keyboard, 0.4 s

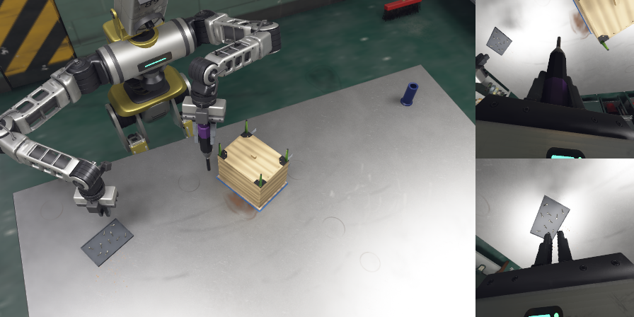R -414 1213 645, -1 100 0, 100 1 -5, 11. L -102 1013 768, -4 95 -31, 99 0 -12, 34. Base. Camera 2148, -1 82 57, 100 1 0

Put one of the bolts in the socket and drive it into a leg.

R> a10 f52 s11 q16 L> x10
